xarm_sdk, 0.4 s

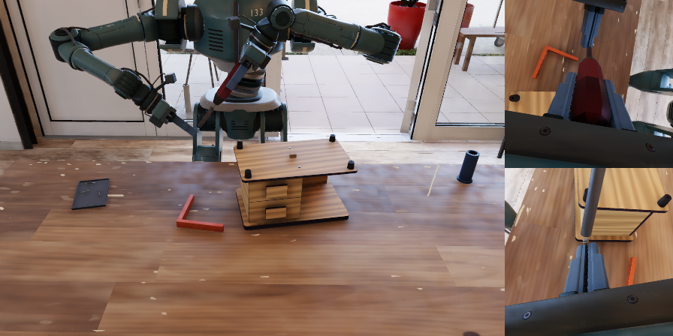R 397 -114 225, 0 76 -64, 91 26 31, 2. L 388 0 366, 0 -57 -82, -100 0 0, 31. Base. Camera 1442 70 753, -85 -1 -53, -2 100 0
right.set_servo_cartesian([396.8, -114.3, 225.1, 154.0, -44.1, 124.9])
right.set_gripper_position(13)
left.set_servo_cartesian([388.4, -0.3, 366.2, -179.8, -35.1, -89.9])
left.set_gripper_position(241)
base.move(0.0, 0.0, 0.0)

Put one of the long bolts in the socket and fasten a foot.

right.set_servo_cartesian([395.4, -114.1, 226.5, 154.1, -44.1, 124.9])
right.set_gripper_position(1)
left.set_servo_cartesian([388.4, 0.2, 367.6, -179.8, -35.4, -89.9])
left.set_gripper_position(0)
base.move(0.1, 0.0, 0.0)
